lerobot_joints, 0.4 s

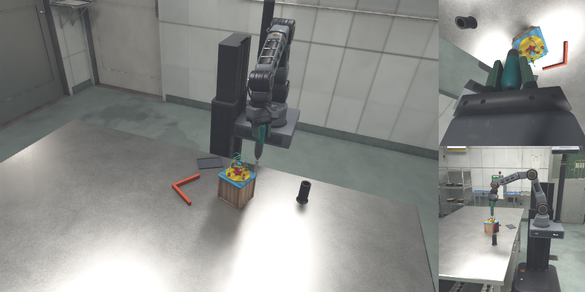R joints 89 14 99 10 59 130, 98 -462 300, 15 -15 -98, -68 -73 1, 30. Torso joints 480. Base. Camera 270 -1441 872, -27 80 -54, 94 35 5
{"j1.pos": 88.6, "j2.pos": 13.8, "j3.pos": 98.8, "j4.pos": 10.1, "j5.pos": 59.2, "j6.pos": 129.5, "grip.pos": 32, "t1.pos": 480.0, "forward.pos": 0.0, "left.pos": 0.0, "turn_left.pos": 0.0}

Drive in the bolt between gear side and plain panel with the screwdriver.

{"j1.pos": 88.7, "j2.pos": 14.4, "j3.pos": 99.6, "j4.pos": 10.2, "j5.pos": 57.9, "j6.pos": 129.2, "grip.pos": 0, "t1.pos": 480.1, "forward.pos": 0.0, "left.pos": 0.0, "turn_left.pos": 0.0}
